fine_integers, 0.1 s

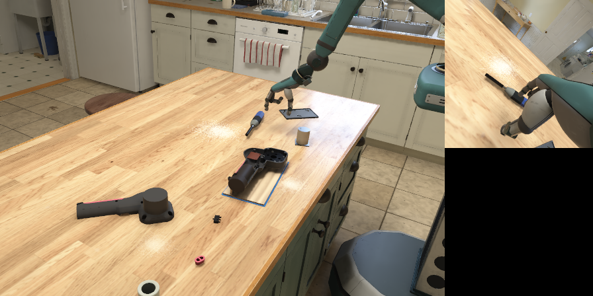R 598 133 91, 0 6 -100, 99 13 1, 48, tips 15 4 125, 15 91 126, 6 43 74. Base. Camera 85 1429 653, 44 -76 -47, -85 -52 4
59813,13304,9125,-20461,-23319,-739,4841,1530,389,12479,1540,9122,12579,597,4338,7435,0,0,0

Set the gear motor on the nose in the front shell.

54627,13469,9230,-20586,-22733,-1068,663,1677,3595,12077,1742,5876,12179,597,4338,7191,2,0,-5
